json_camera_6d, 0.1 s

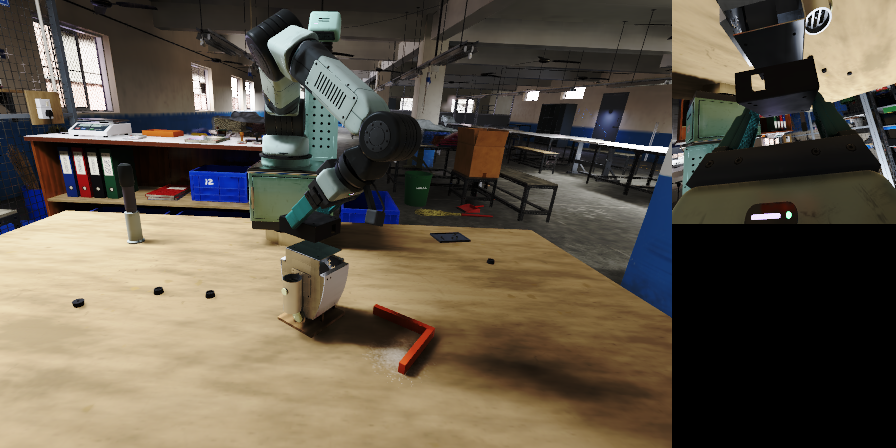R -51 -18 651, -60 51 62, -61 22 -76, 75. Camera 413, 4 -95 -32
{"arm": {"position": [-0.051, -0.018, 0.651], "rotation": [0.525, 0.833, -0.175, -0.608, 0.223, -0.762], "gripper": 0.075}}

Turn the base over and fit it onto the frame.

{"arm": {"position": [-0.049, -0.012, 0.650], "rotation": [0.525, 0.833, -0.175, -0.608, 0.223, -0.762], "gripper": 0.067}}
